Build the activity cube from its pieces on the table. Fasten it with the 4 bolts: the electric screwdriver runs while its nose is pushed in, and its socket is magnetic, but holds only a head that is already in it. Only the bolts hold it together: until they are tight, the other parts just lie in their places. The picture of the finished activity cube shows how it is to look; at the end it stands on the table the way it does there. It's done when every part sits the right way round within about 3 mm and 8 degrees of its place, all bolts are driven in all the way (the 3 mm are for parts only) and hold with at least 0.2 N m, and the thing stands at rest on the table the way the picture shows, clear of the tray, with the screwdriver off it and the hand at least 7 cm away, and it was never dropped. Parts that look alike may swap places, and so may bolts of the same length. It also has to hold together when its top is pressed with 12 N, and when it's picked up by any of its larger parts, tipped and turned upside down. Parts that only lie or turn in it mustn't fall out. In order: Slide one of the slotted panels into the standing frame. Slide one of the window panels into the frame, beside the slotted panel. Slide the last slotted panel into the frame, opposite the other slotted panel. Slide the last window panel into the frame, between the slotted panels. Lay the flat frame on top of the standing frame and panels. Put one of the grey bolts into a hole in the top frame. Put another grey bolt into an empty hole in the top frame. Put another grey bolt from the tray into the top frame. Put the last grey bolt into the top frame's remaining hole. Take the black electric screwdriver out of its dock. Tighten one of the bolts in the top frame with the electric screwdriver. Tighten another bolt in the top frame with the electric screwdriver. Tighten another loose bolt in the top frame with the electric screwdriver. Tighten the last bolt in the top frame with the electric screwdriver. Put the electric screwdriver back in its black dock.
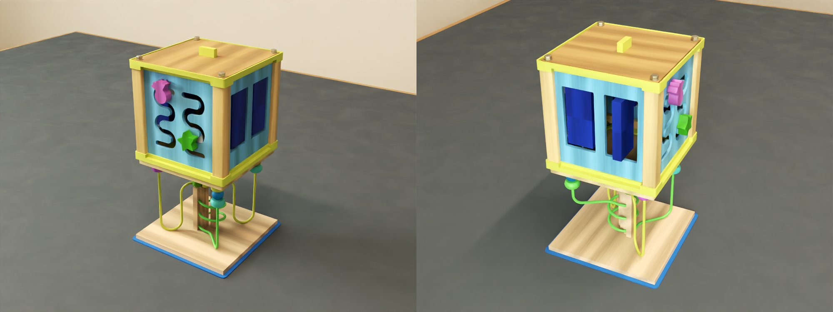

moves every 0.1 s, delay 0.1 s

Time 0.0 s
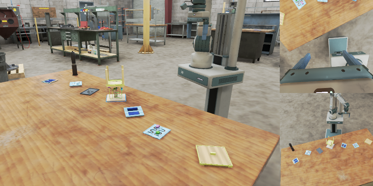C520 R575529526500600500457500590110e608450605

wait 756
B500500501
R502500499 B500500509
R507500496500498500500 B500500524
R515500492500495500500 B500500542
R522500490500493500500 B500500558
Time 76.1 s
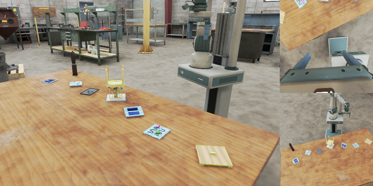C520 R580529524500600500452500588110e609450604

R524500491500493500500 B500500568
R521499494500494500500 B500500573
R515499497500496500500 B500500573
R507500499500498500500 B500500569
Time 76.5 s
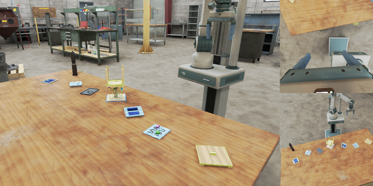C520 R605529516500600500432500573110e611450601

R499500500 B500500560
R492500500500502500500 B500500547
R484500501500505500500 B500500531
R477500501500506500500 B500500514
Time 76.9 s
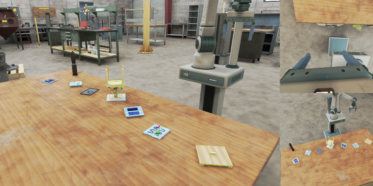C520 R623528514500600500420500560110e614450599

R475500501500506500500 B502500510
R484500501500504500500 B506500519
R500500500500501500500 B511500538
R515500499500496500500 B515501554
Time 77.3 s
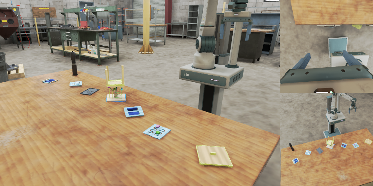C520 R619528514500600500422500562110e614450599

R522500500500494500500 B518501566
R521500502500494500500 B520501572
R517500503500495500500 B521501576
R511500503500496500500 B521502577
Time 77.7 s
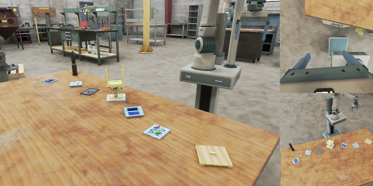C520 R639529510500600500409500542110e613450591

R506500502 B520502575
R500500500500500500500 B518501566
R493500497500502499500 B515501554
R487500494500504499500 B512501541
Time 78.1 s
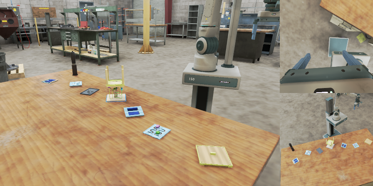C520 R659529510499600500402499519110e615450583

R483499492500506500500 B508500527
R480499490500507500500
R479500490500507500500
R481500492500505500500
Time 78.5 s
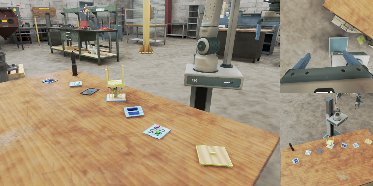C520 R659528507500600500402500519110e614450580

R488500495500503500500
R494500497500502500500
hold
hold
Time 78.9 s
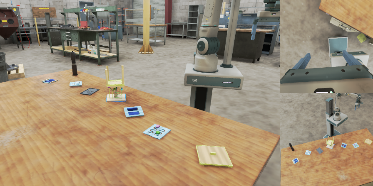C520 R654529505500600500403500524110e614450580

hold
R501500501
hold
R500500500
hold
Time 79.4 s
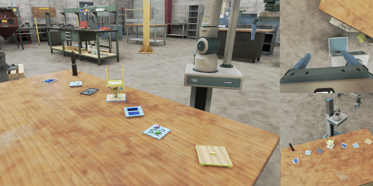C520 R654529505500600500403500524110e614450580

hold
hold
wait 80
R497502499
R492505497500501500490
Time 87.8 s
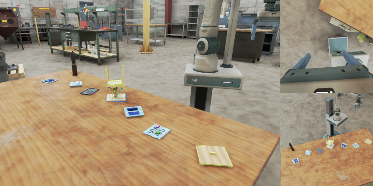C520 R654529505500600500403500524110e614450580

R484510493499502500500
R475514488499502501500
R466518486499503501500
R460522486499504501500
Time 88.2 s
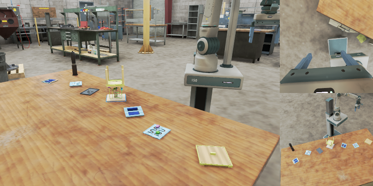C520 R648532502500600499403500526100e613450579

R456526485498504501500
R455528483498504501500
R454528481499504501500
R454526480498505502500
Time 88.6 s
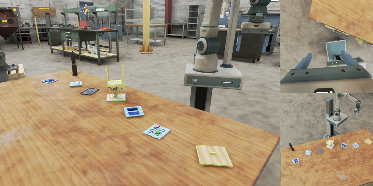C520 R629544495499600497405500532100e613450574

R453526480498505502500
R453527480498504501500
R453527480498504501500
R453526481498504501500
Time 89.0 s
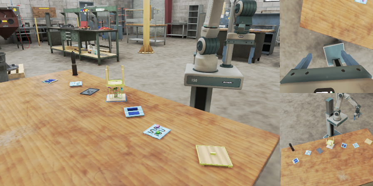C520 R612554487497600496407499537100e613452566

R454526482498505501500
R455527482498505501500
R455527481498504502500
R455525481498504502500
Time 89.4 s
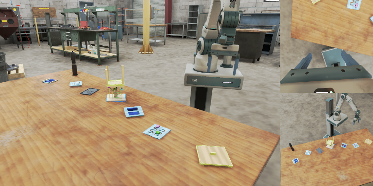C520 R591566479495600494410499544100e610457550

R454525481498504501500
R452526481498504501500
R452527481498504501500
R454526480498504501500
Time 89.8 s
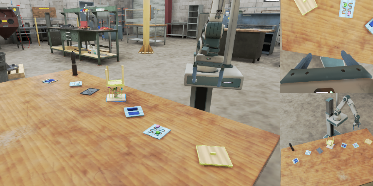C520 R574575472494599492412498548100e605462539

R455526480497504501500
R455528480497505501500
R453529481498505501500
R451529481498504501500
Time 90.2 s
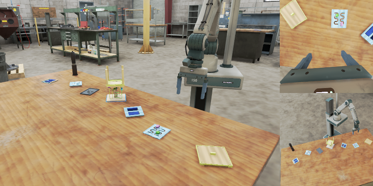C520 R555587464492599490415499553100e595471526

R453528483498504501500
R457527486497504501500
R464527487498504501500
R471528489498503501500
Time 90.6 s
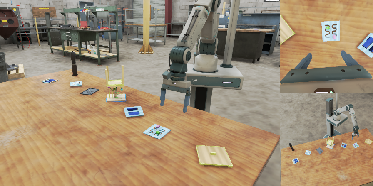C520 R536598456491599488419500558100e583484517

R480526491
R489521495
R496514498
R500510499
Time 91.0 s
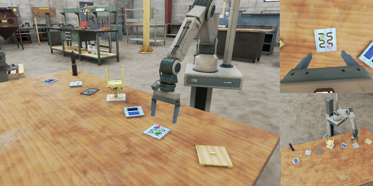C520 R527609453490599487420500561100e576494512

R500506500
hold
R500500500500501500500
hold
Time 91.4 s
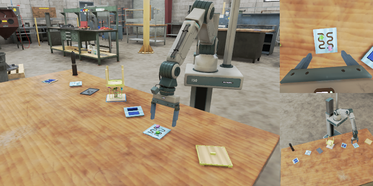C520 R527612453490599486420500561100e576496511

hold
hold
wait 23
R500501500500500500497
R500504500
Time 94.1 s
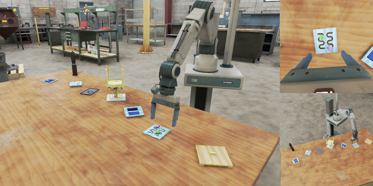C520 R527612453489599487421500561100e576496511

R500508500
R500512500
R500513500
R500511500
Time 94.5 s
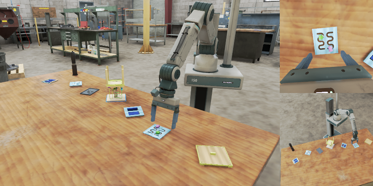C520 R527615452489599487421500561097e575498510

R499507500499500500503
R499504500
R499502501500500500497
R500501500
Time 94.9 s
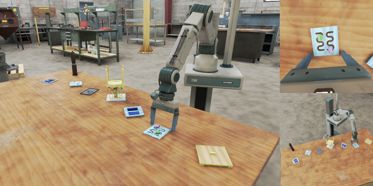C520 R527618453489598486421500561100e574500510

R501501500500500500496
hold
R500501500500500500497
hold
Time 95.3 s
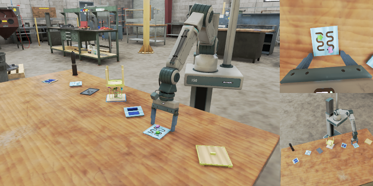C520 R527618453489598486421500561092e574500510

R500501500500500500497
hold
R500501500500500500497
hold
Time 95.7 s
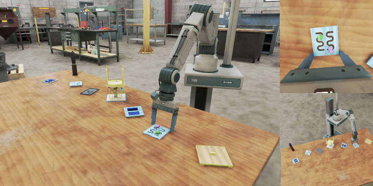C520 R527618453489598486421500561086e574500510

R500501500500500500497
hold
R500501500500500500497
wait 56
R500500500
R501497500
R501492500
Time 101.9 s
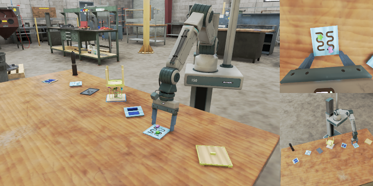C520 R527618453489598486421500561085e574500510

R501482500501499500500
R500472499
R500461499502497500500
R500453500503496500500
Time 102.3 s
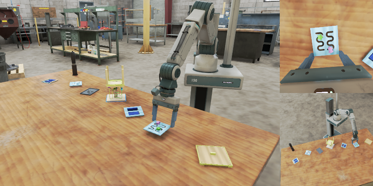C520 R527612452489599487420499561085e576496511

R500448501505496500500e514478510
R499446502505496500500
R500445501505495500500
R500445501505495500500
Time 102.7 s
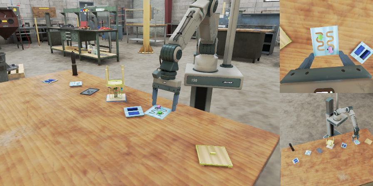C520 R527591453490599492417496556085e581487516

R501445500505495499500
R501445500505495499500
R500444502505495500500
R501444503505495500500
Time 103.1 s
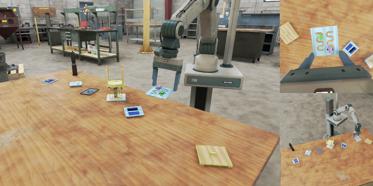C520 R527568453491600498413493549085e583481520

R500447506505495499500
R495453511505495499500
R488461520505495499500
R484469529505495499500
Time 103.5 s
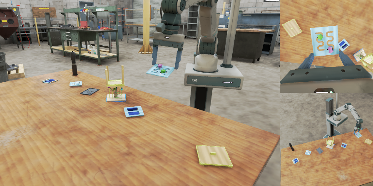C520 R527547456491600504410491542085e583477524

R479481538506495499500
R476490544506494499500
R474497548505494499500
R474499549505495499500
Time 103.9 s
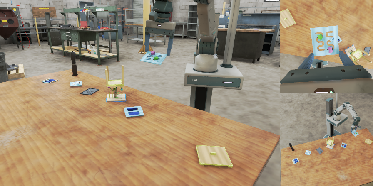C520 R519538470492599511407489534085e581473530

R475499550505496499500
R475499550505495499500
R474499551505495499500
R472499552505495499500
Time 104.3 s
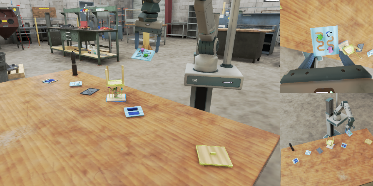C520 R507537493493598517404488526085e577468540

R472500550505495498500
R473500550505495498500
R474500550505496499500
R473499550504496499500
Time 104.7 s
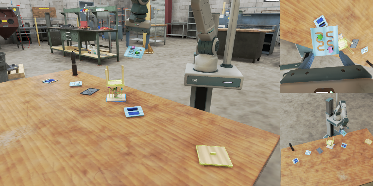C520 R495537513494597524402489518085e573467546

R473499549504495498500
R472500549505495498500
R473500549505495498500
R473500550505495499500
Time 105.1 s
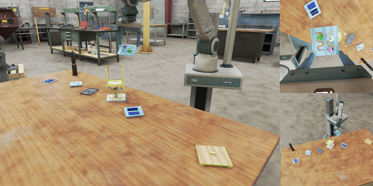C520 R484537534494595529401491511085e567467551

R474500550505496499500
R474500550505496498500e484507508
R474502548505495498500
R473504546505495498500
